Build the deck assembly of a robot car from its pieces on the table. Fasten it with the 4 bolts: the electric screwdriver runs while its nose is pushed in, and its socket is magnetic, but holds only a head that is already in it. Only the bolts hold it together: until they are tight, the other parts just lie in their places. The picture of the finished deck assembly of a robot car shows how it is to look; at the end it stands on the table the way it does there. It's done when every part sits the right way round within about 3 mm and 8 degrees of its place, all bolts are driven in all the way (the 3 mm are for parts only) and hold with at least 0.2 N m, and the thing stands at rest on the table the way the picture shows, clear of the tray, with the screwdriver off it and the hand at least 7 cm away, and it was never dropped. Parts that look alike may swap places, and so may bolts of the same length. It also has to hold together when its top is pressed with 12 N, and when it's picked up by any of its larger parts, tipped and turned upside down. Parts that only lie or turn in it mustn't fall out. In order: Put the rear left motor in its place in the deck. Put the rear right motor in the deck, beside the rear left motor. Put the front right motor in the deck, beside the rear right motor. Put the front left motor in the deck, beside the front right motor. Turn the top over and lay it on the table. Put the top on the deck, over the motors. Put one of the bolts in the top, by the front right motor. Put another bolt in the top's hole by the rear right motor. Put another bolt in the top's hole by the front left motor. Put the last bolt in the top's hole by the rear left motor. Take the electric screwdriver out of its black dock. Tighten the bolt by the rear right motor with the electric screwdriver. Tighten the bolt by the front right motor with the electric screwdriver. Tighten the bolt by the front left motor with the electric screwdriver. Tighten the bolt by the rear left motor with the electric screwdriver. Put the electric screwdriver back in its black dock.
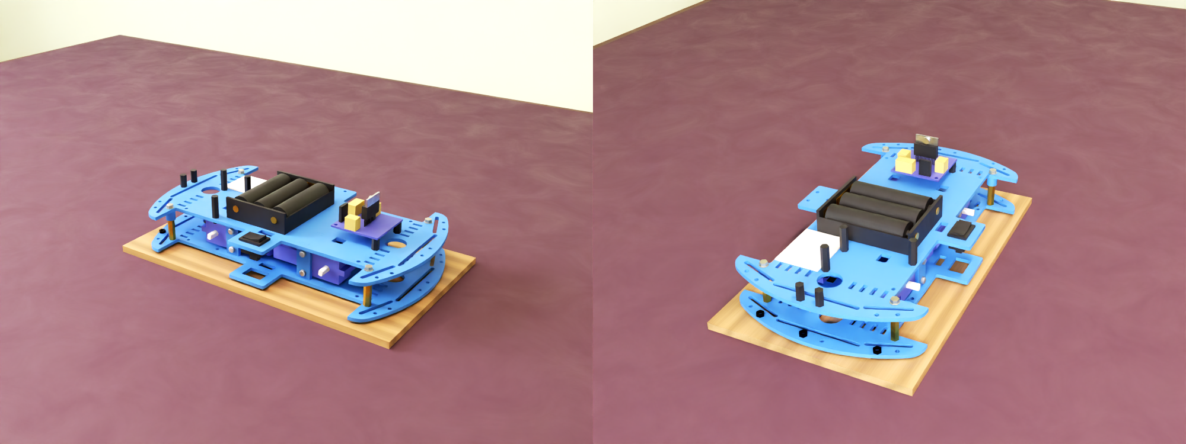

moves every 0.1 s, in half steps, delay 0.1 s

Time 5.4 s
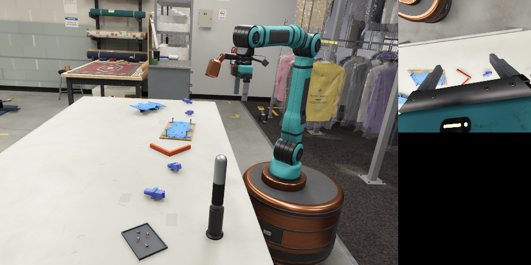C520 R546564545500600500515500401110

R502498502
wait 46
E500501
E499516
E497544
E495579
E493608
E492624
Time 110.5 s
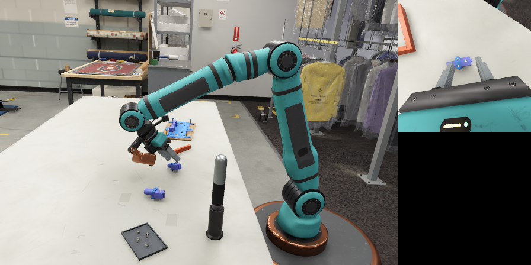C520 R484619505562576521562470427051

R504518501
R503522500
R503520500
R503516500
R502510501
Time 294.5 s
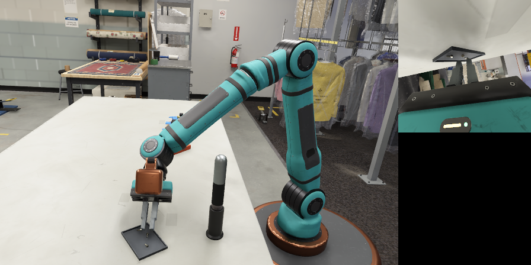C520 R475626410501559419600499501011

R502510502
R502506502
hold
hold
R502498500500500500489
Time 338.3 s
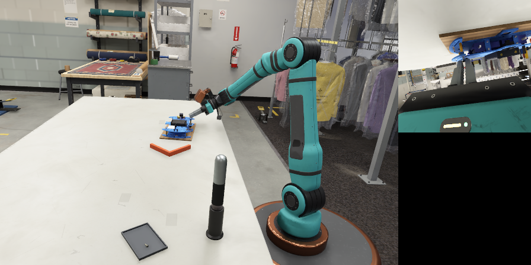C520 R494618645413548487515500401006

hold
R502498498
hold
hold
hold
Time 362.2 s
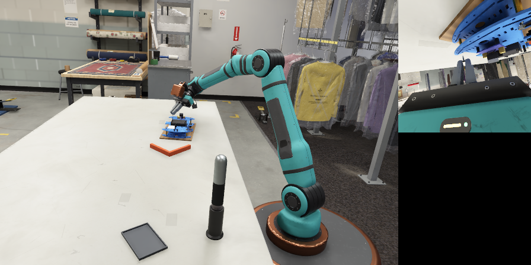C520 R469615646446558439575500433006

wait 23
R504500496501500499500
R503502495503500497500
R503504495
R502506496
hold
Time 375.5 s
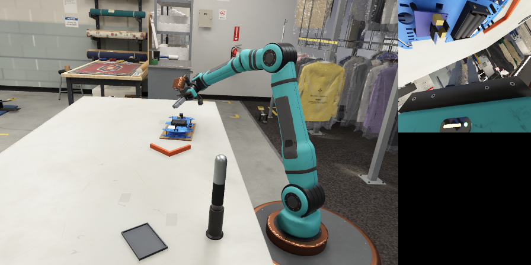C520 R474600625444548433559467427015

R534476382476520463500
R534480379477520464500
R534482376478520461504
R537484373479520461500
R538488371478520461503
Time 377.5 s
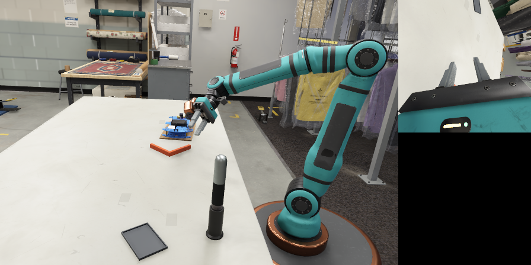C520 R502595519459560432448423463044

R538502365483526463503
R538504364483526462500
R535504363483526463504
R536504362483526461500
R536504365484526463503
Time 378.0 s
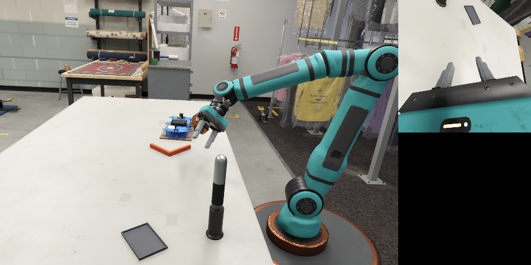C520 R509596491463563432424437484051

R536504366484526463500
R536504367486526464500
R537504368486526463500
R536504370487526462500
R534504375485526462500
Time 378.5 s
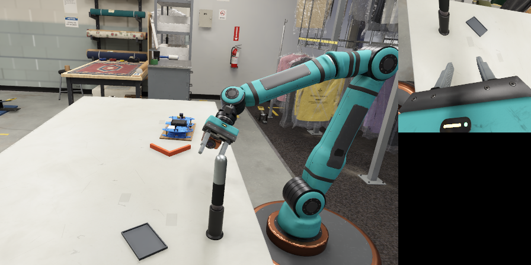C520 R516598465466566432409459505054

R530504377485528463505
R527504380487528463500
R527504384488528464500
R524506391488526464497
R521506404490524468500
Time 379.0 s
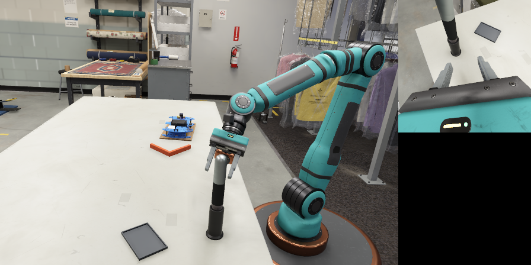C520 R521599440470568433405485527059

R514506423491518476500
R510508442494512483507
R503506461
R501506476
hold
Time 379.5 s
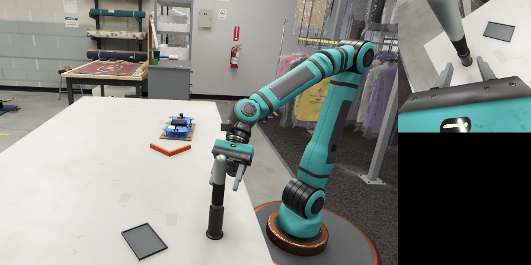C520 R524601427473569432407500537056

R502500495
hold
hold
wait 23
R500498500
R497498493
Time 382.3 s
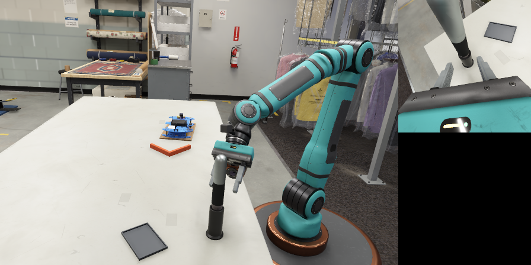C520 R524601426473568432407500537056

R494498481
R489500466
R484500455
R480500450
R482498449
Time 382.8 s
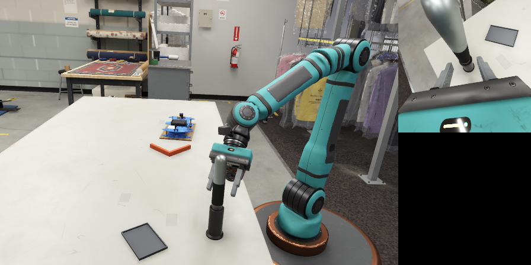C520 R521602420473569432407500537056

R484496455
R488496464
R491498473
R493496483
R496496491
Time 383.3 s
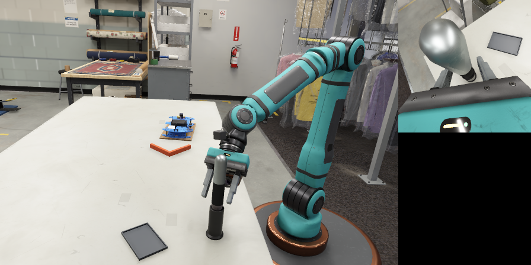C520 R518602412473569432407500537056

hold
R502498499
R503498501500500500460
R503498501500500500460
R503498501500500500460
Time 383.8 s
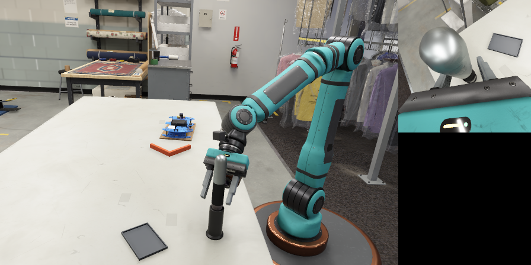C520 R518602411473569432407500537046

R501498502500500500465
hold
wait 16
E500489
E500464
E500432
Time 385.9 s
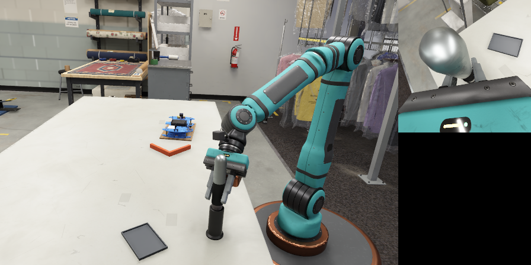C520 R518602411473569432407500537032

E500408
E500401
E500416
E500446
hold
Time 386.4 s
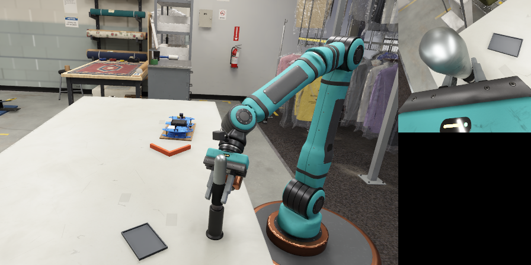C520 R518602411473569432407500537032

hold
hold
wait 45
R503494501
R503482501
R501464502
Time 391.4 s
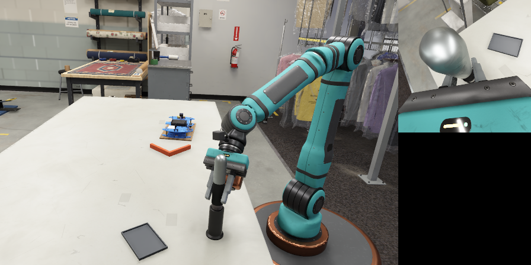C520 R518602411473569432407500537032

R501438502
R501418502
R503402501
R501398508
R495402526
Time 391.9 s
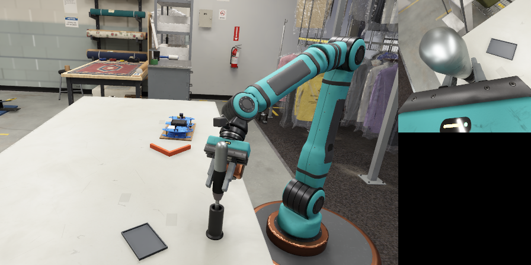C520 R518591411473569433407500537032

R487418553
R477440587
R471462615
R466478630
R464488637
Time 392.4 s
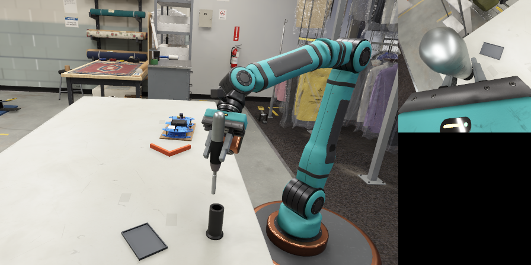C520 R515576422473569432407500537032

R462494638
R460498638
R458500637
R458502637
R458502637
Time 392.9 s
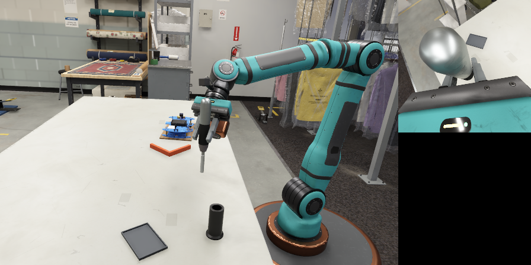C520 R507575450473568432407500537032

R458502639
R460502638
R460504638500500500500
R460506638
R460506638
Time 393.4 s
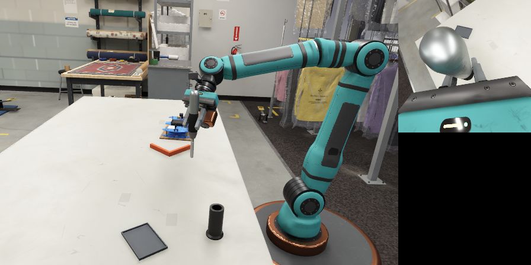C520 R498576477473568432407500537032

R460506638
R460506638
R462506638
R464506637
R464506639
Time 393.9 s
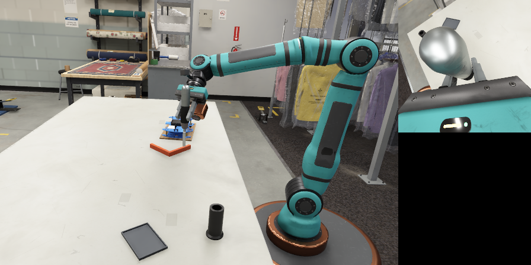C520 R490577505474568432407500537032

R464506639
R462506638
R461508636
R461510636
R462510638
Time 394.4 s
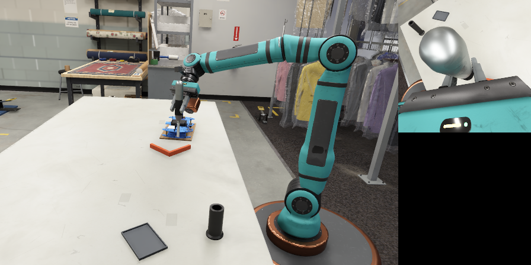C520 R482579533474569432407500537032

R462512638
R462512638
R461514636
R460514634
R460516634501500502500
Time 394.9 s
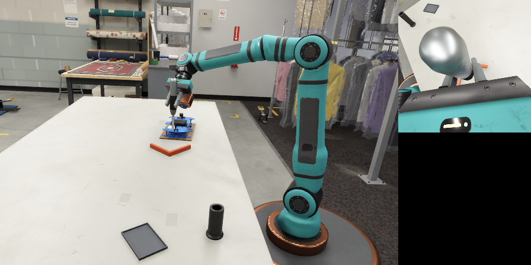C520 R475581560474569432407501537032

R462518627
R466518616
R473518596
R481518572
R487518548
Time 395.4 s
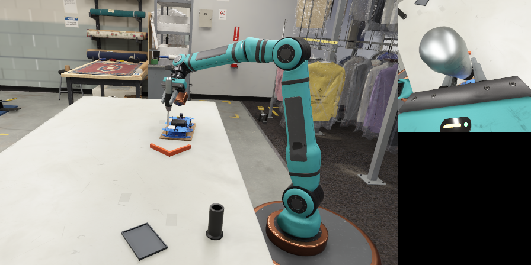C520 R467585585473569432407500536032

R492514529
R495512515
R498506507
hold
hold
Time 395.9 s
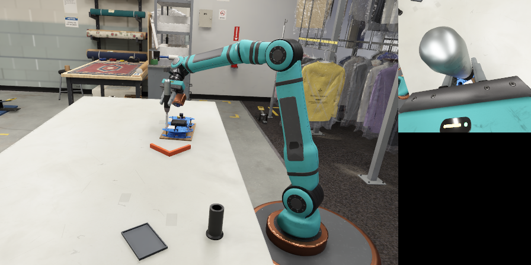C520 R465589592473569432407500537032

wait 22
R503498497
R502502495
R502506493
R502506495
R501504497
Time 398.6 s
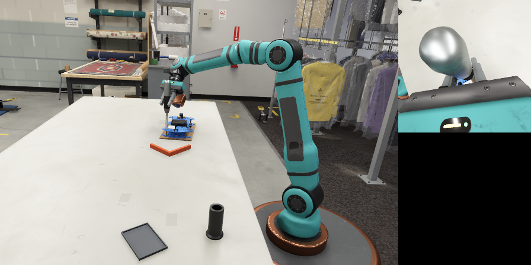C520 R465590591473569432407500537032

R502502499
hold
R499498498
R501498497
R503498497
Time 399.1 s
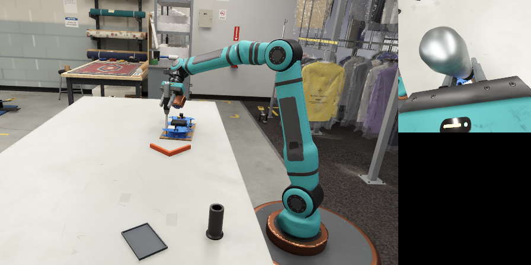C520 R465591591473569432407500537032

R505498496
R508496499
R506494500
R503496503
hold
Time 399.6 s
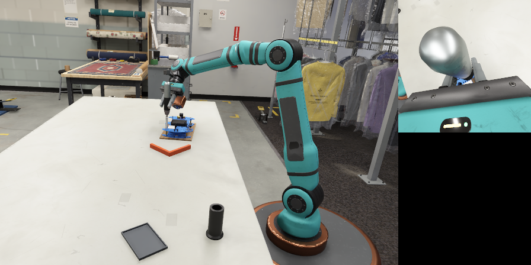C520 R465591591473569432407500537032

R498498501
R497498499
R499498496
R500498496
R503500497
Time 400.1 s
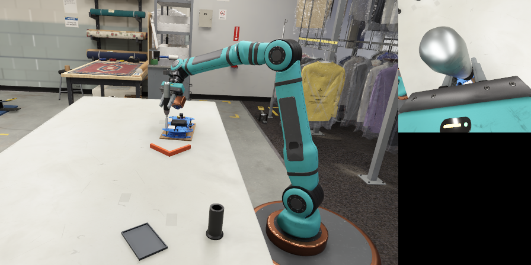C520 R465591591474569432407500537032

R504502499
hold
hold
R502502499
R502504499
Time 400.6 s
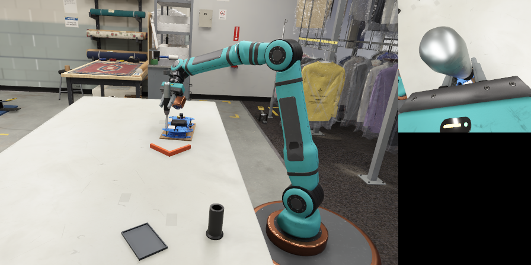C520 R465592591473569432407500537032

hold
R501506497
hold
hold
R502504499
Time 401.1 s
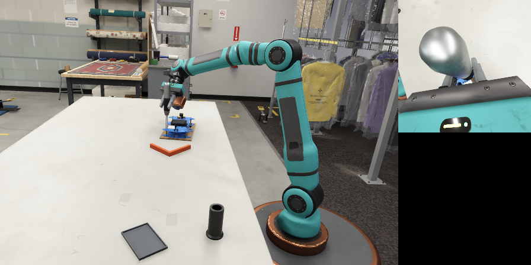C520 R465592591473569432407500537032

hold
R502506499
hold
hold
hold
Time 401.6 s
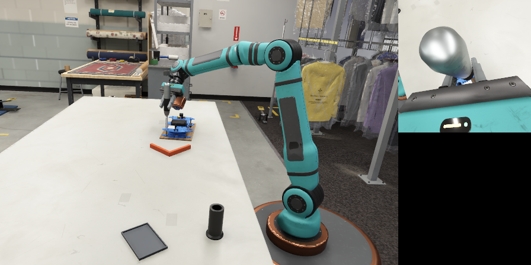C520 R465593591473568432407500537032

hold
R504504499
R504506499
hold
hold
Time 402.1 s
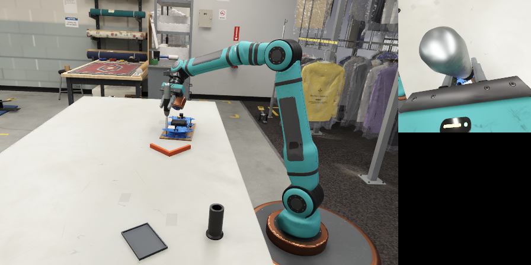C520 R465593591473568432407500537032

hold
R501504497
hold
hold
hold
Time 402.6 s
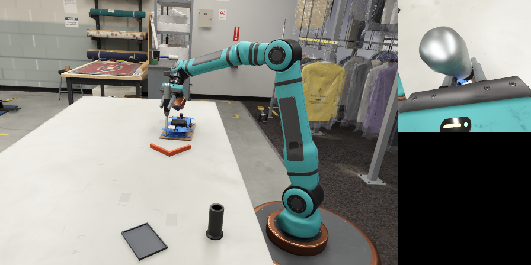C520 R465593591473568432407500537032

R502504499
hold
hold
hold
hold
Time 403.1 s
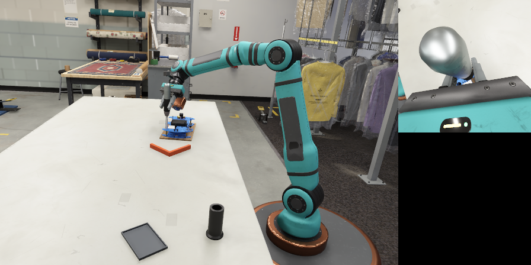C520 R465593591473568432407500537032

hold
hold
hold
hold
hold
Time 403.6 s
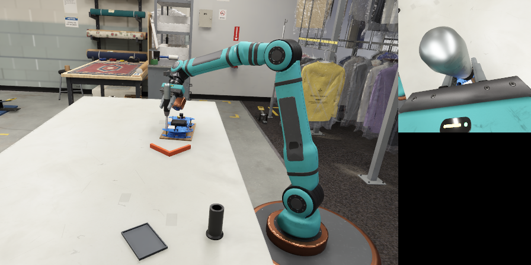C520 R465593591473568432407500537032

hold
hold
hold
hold
hold
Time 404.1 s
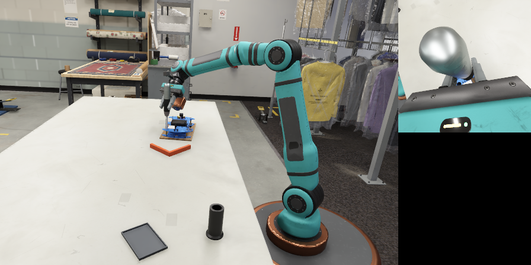C520 R465593591473568432407500536032

hold
hold
hold
hold
hold
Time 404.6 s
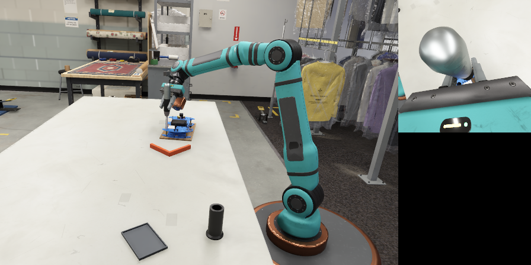C520 R465593591473568432407500537032

hold
hold
hold
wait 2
R502500499500498500500
R504498499500494500500
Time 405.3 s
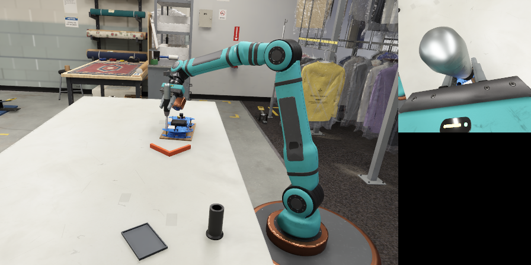C520 R465593591473568432407500537032

R504496499500492500500
R503494497
R503492497502496499500
R503492497
R502492499
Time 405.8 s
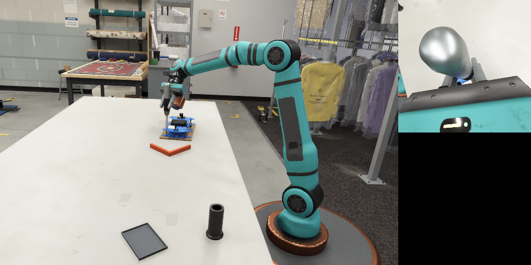C520 R465592591476569431406500533032

R502490499
R502486499
R504484499
R504486499
hold
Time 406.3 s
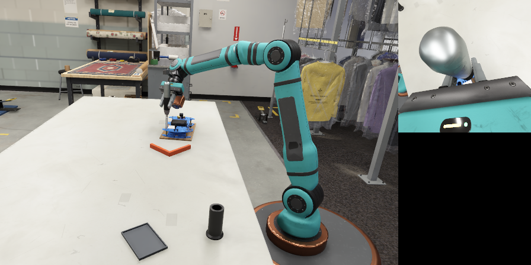C520 R465591591476569431406500533032

hold
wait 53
R504492499
R506484498
R515474499
R535468496500502500500
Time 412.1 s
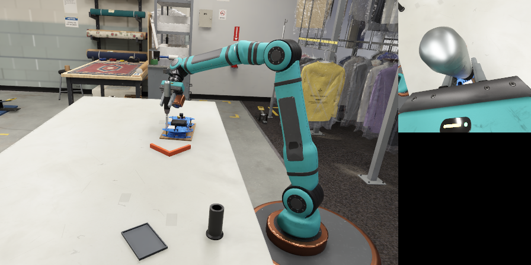C520 R465590591476569431406500533032

R558464497
R585468494498504501500
R602478494500504500500
R602490493500504500500
R590502494500504500500
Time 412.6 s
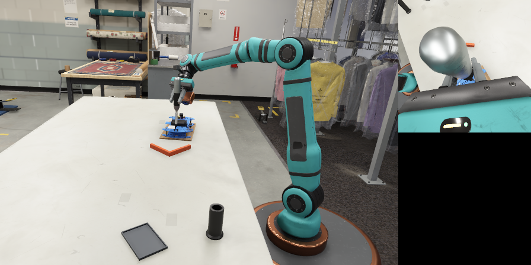C520 R479585590475568432406500535032

R567512496
R544518498500502500500
R525518499
R514512499
R507506497
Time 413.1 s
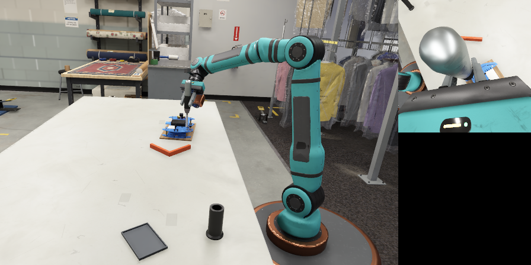C520 R490588590473568432407500537032

hold
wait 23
R504498499
R502500499
R502504499
R502504499
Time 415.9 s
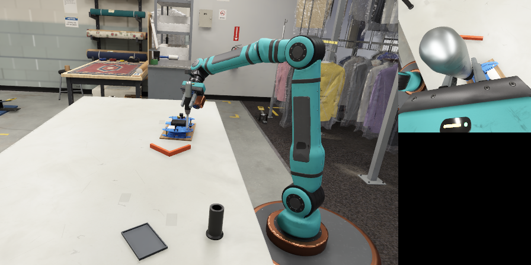C520 R490589590473568432407500537032

R502504499
R502502499
R502502499
R501500497
hold
